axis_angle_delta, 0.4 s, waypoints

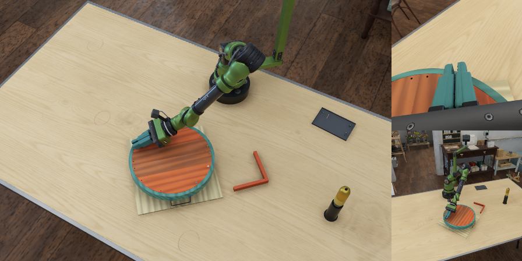R 230 -434 101, 0 -91 -42, -100 0 0, 6. Camera 1132 -463 1468, -54 15 -83, 28 96 -1

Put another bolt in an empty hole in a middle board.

position: 0.1 -0.2 -0.3; rotation: 0.96 -0.24 0.13 0.5; gripper: 0.0
